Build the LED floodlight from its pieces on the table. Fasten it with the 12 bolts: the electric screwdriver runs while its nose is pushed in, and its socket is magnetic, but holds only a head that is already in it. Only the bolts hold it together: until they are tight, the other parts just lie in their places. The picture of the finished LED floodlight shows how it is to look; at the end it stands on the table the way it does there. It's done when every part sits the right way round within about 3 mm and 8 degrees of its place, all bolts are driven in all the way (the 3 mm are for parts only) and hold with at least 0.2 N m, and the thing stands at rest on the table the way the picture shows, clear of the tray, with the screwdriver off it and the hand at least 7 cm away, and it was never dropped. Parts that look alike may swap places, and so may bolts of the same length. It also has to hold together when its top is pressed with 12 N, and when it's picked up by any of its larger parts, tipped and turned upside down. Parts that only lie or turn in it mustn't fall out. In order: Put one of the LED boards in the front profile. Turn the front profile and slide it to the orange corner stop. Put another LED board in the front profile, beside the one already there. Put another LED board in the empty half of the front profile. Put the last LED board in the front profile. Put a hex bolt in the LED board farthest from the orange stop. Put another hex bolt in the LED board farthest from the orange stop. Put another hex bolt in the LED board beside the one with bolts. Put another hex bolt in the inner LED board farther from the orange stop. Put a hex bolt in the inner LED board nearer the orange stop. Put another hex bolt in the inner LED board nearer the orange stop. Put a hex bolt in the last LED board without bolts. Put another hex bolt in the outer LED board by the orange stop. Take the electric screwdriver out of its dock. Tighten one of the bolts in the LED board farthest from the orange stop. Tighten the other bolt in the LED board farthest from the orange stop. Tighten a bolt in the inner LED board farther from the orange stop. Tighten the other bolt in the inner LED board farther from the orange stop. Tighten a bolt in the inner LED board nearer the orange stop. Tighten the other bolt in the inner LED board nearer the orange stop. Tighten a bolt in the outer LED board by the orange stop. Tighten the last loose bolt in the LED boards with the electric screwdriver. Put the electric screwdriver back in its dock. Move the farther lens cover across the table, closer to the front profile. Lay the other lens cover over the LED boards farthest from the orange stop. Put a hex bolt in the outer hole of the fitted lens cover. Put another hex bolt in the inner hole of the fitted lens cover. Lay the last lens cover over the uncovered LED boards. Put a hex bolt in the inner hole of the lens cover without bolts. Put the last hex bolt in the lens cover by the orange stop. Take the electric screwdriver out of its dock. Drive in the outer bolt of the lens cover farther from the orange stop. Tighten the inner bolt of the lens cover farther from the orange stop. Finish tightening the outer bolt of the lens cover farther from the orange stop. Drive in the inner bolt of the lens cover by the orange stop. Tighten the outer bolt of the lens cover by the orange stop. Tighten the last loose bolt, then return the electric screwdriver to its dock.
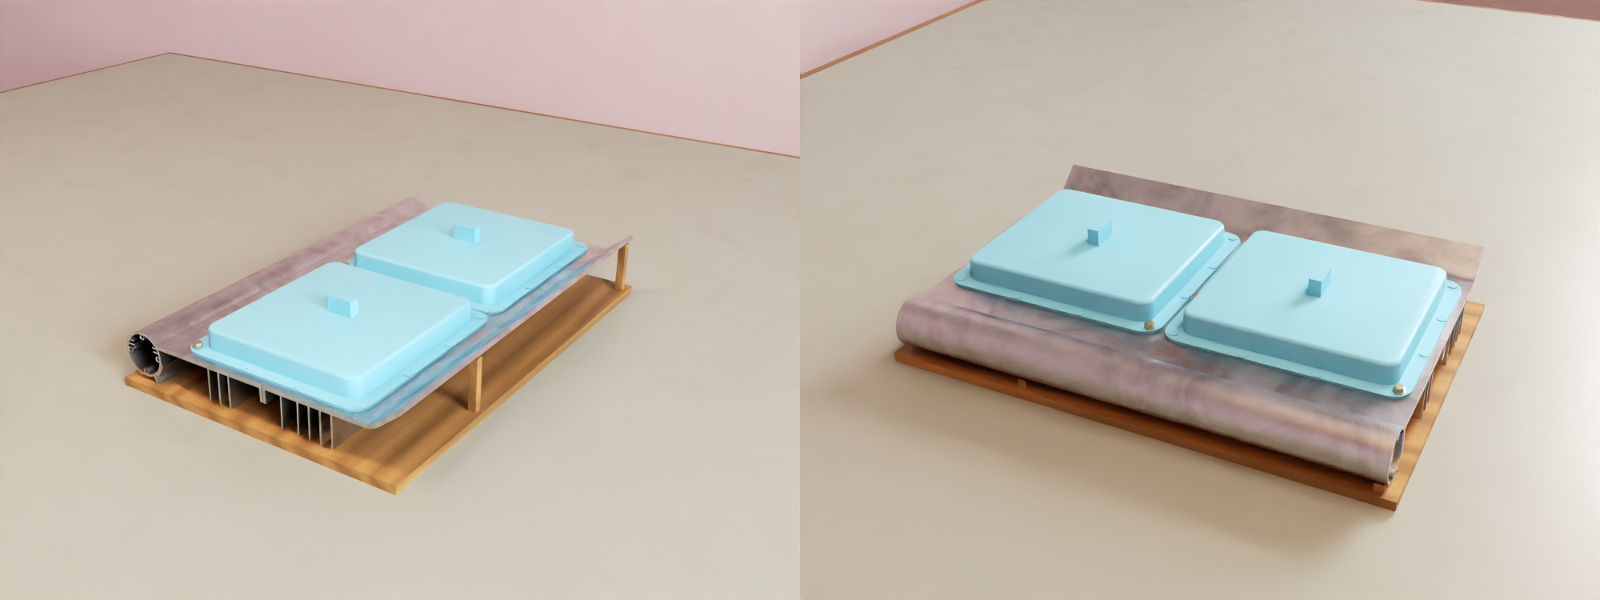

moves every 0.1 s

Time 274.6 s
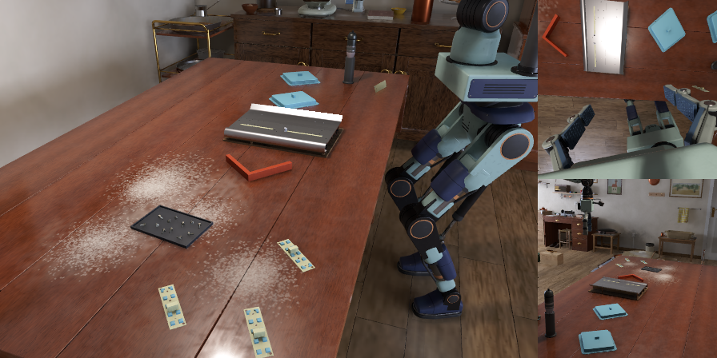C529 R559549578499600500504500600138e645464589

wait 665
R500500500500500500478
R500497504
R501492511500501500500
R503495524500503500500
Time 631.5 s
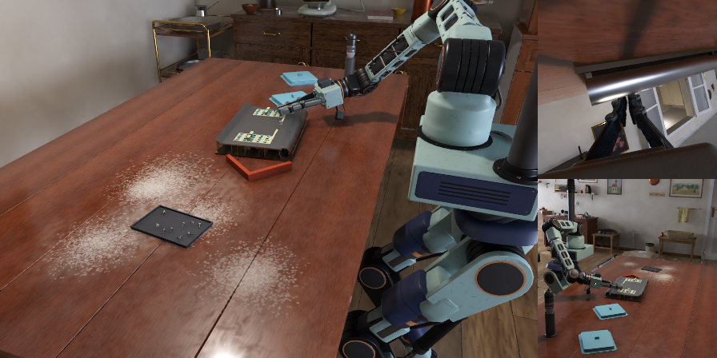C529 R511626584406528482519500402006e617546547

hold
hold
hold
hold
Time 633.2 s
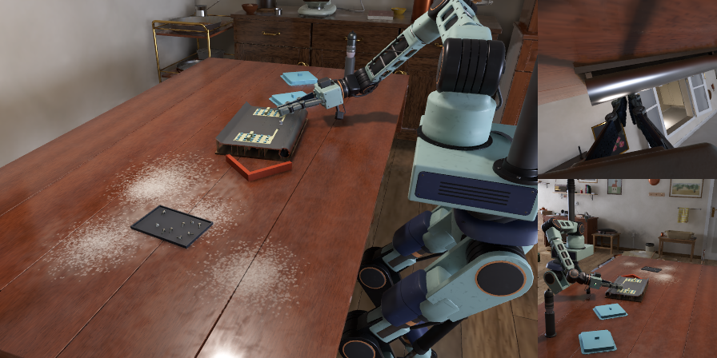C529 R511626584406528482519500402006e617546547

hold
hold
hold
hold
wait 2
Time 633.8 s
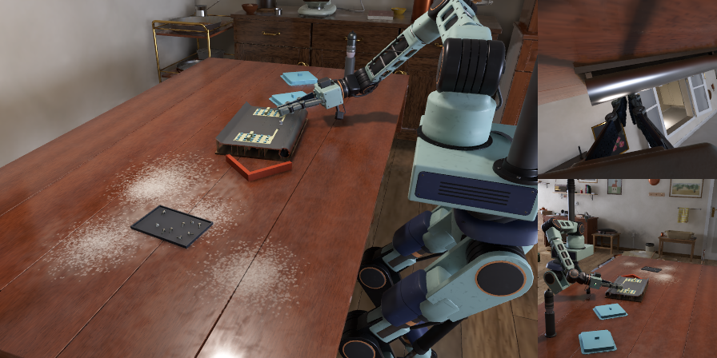C529 R511626584406528482519500402006e617546547

hold
hold
hold
hold
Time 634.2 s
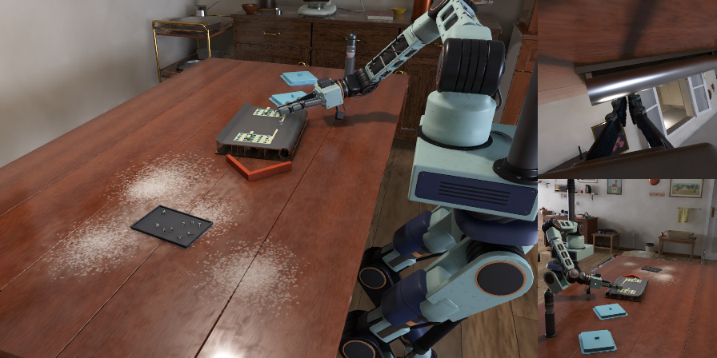C529 R511626584406528482519500402006e617546547

hold
hold
hold
hold
hold
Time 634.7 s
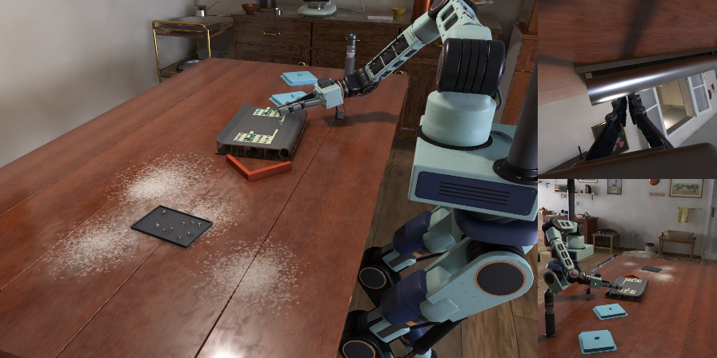C529 R511626584406528482519500402006e617546547

hold
R500500500500500500514
R500500500500500500504
hold
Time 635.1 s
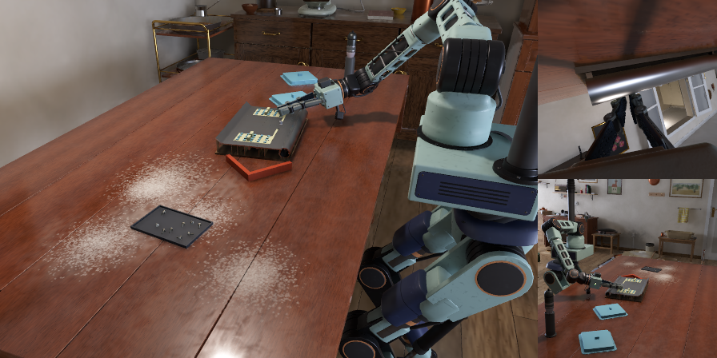C529 R511626584406527482519500402010e617546547

hold
R500499499
R502492499500499499500
R501483498501498499500
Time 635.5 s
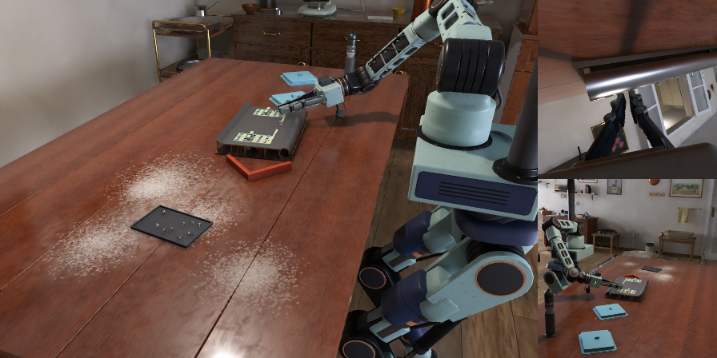C529 R512624584406528481520500402010e617545547

R489477489504493498500
R475476477507488497500
R466481469509485497500
R465488465511483497490
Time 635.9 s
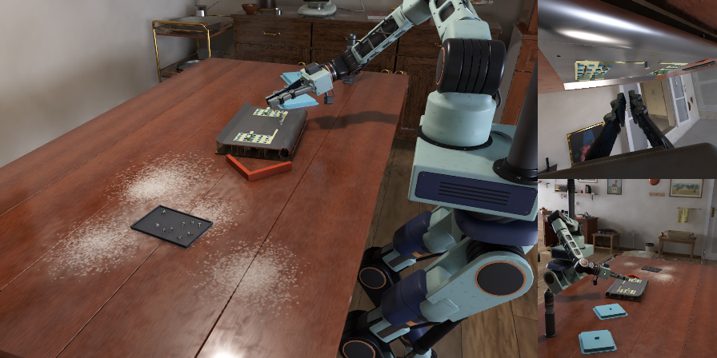C529 R501615574412535468537509408010e609534546

R466493464511482497500
R467495462511481497500e466489499
R469498460512481498500
R469500458512480498500
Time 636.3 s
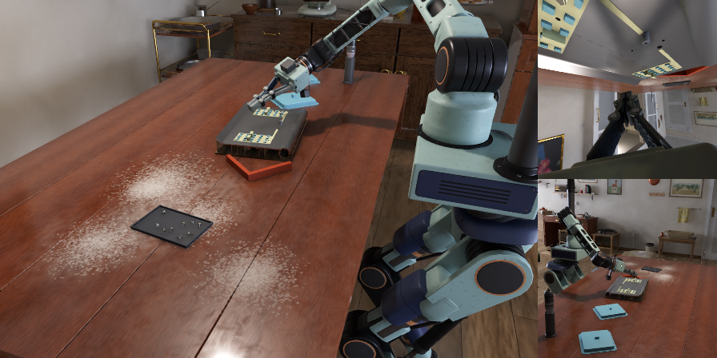C529 R486613557426546452562522425000e594529546

R470502456512480498500
R472503457513480499500
R472503456513479500500
R472502456513478500500
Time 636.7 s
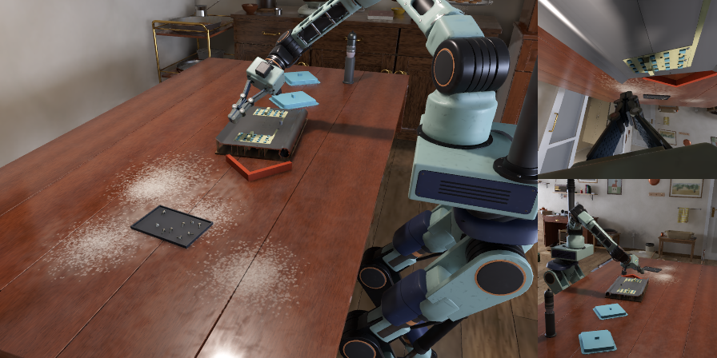C529 R473614538444558441582533454000e577525543

R475502456513478501500
R477502457513478502500
R479503457513478502500e466496483
R479503456513478502500
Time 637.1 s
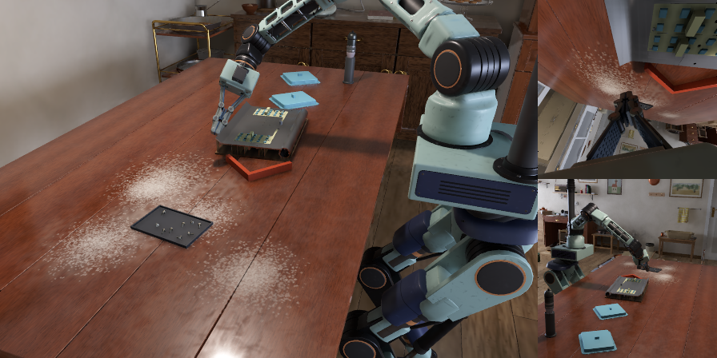C529 R463616520464569438591540491000e560522536

R478504454513478503500
R478504452513477503500
R481504453512477503500
R482504453512476504500
